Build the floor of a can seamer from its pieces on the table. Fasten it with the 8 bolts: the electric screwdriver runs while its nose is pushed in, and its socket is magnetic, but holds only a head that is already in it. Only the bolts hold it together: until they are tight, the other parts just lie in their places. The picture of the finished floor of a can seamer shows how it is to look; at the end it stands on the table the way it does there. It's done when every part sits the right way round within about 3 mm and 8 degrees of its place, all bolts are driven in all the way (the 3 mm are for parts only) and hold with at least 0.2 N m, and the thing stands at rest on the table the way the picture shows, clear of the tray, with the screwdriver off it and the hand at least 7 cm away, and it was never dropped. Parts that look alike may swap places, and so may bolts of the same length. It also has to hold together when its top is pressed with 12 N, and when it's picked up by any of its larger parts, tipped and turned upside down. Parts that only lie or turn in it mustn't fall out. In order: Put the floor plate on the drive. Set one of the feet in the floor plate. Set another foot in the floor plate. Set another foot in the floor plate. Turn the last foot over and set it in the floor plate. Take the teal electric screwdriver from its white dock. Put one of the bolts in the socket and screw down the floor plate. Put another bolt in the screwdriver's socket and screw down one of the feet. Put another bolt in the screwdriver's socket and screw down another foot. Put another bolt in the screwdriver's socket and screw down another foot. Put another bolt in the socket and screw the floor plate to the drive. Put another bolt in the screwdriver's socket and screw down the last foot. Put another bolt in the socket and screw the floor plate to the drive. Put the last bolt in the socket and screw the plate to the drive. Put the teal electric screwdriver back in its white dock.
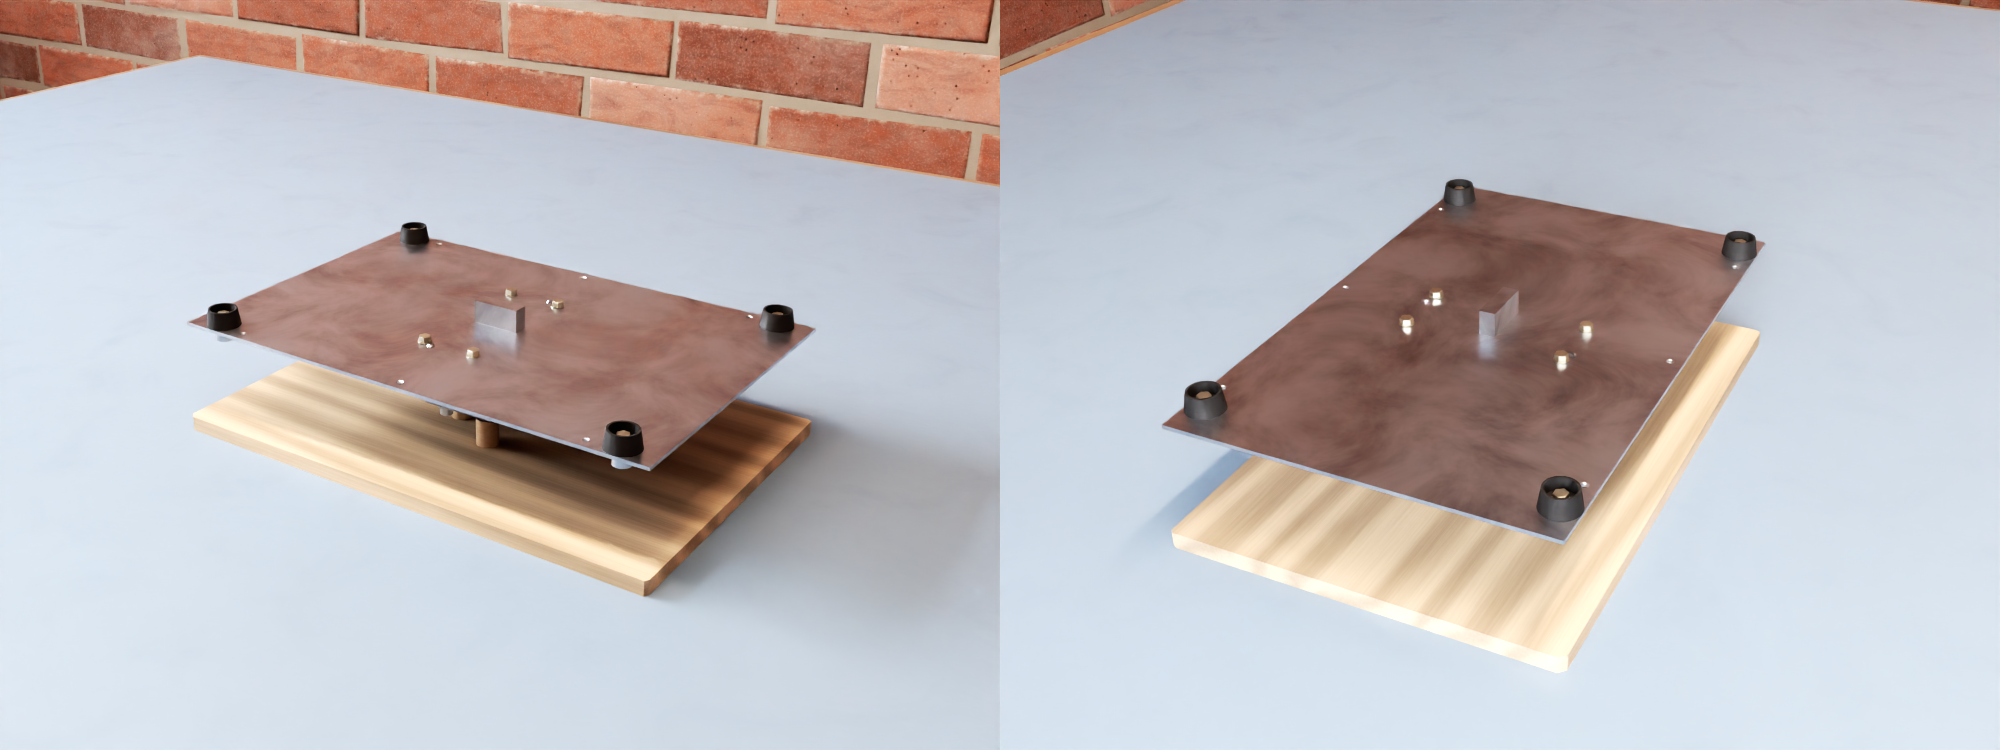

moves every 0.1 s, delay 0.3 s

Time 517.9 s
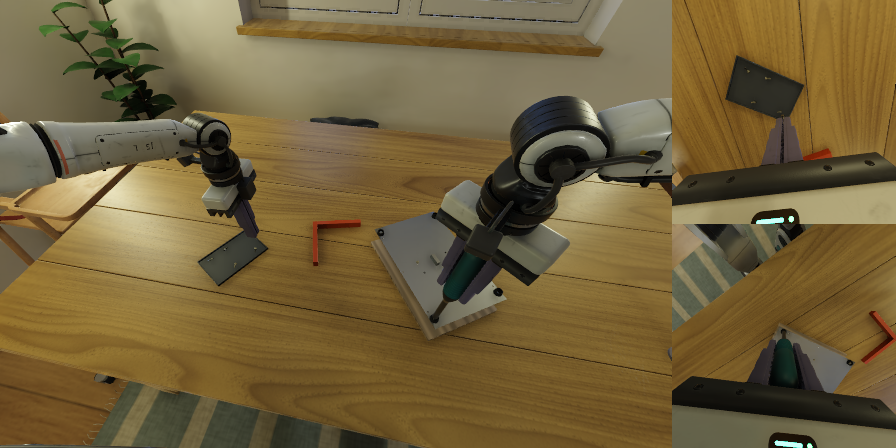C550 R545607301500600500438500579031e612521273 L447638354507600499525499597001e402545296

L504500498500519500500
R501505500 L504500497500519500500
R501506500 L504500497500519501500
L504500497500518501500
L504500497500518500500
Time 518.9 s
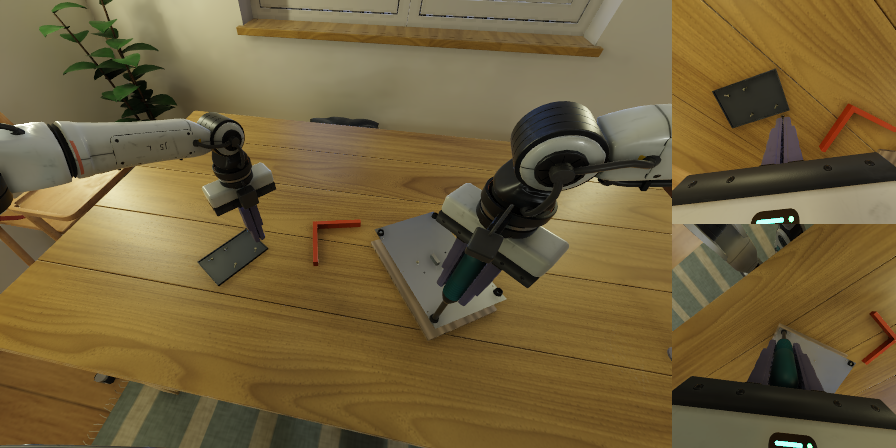C550 R545608301499600500438500579031e612521273 L451637350504600495582500557001e405546297

R501506500 L505500497501519500500e501495501
Re499501501 L505500497502518500500
L506500497502518500500
L506500497503518500500
L507501496503518500500
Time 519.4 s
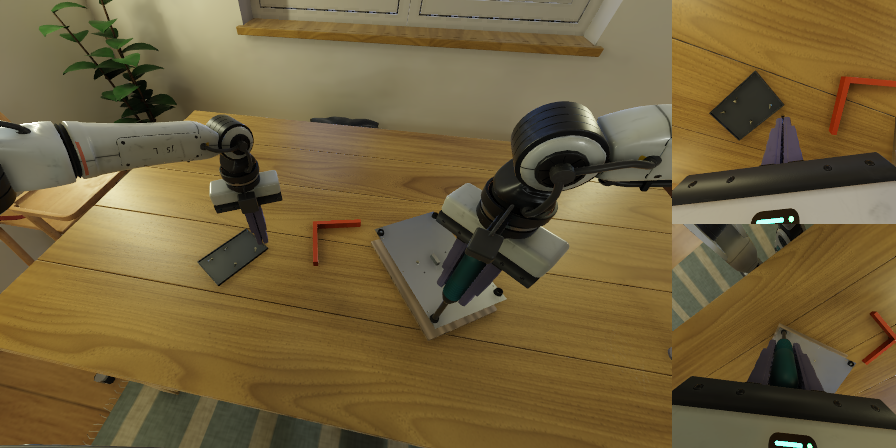C550 R545607301499600500438500579031e612520273 L454637348501600497598500521001e406543298

R501506499 L507500498503519500500
L508500498503519500500
L508500497504518499500
R501506500 L508500496505517499500
L508500496505518498500
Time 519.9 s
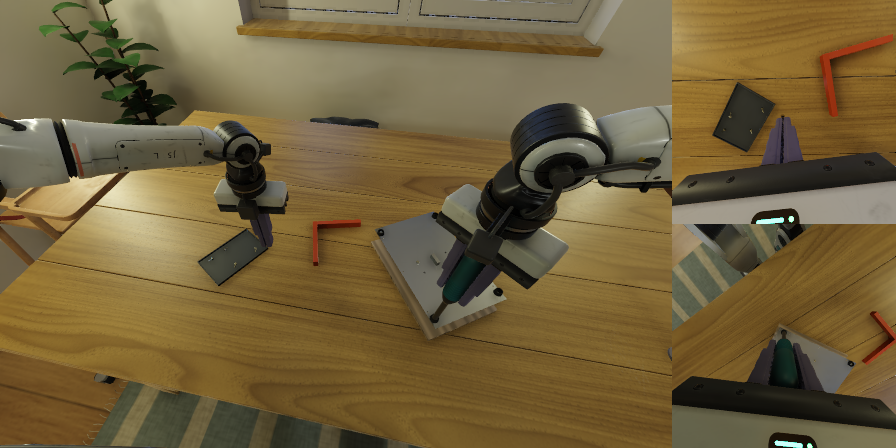C550 R545608301499600500438499579031e612521273 L457638346500600501599500489001e406543298

L509500496505518498500
L511500495505517497500
L512500495506517496500
L512500495506517495500
R501506499 L513500494507516494500
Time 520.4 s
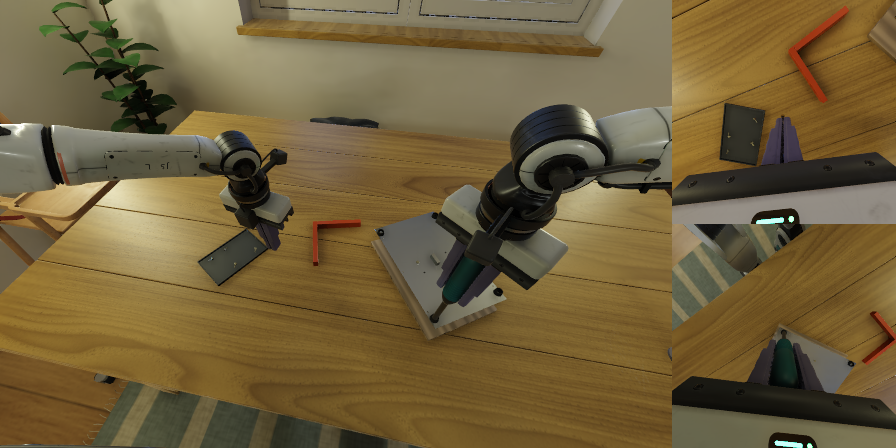C550 R545609301499600500438499579031e612521273 L462637344504599510590500456001e402543296

L515499493508515493500
L516499492508514492500
L517499492508514491500
L518499492509513489500
L519499492509513488500
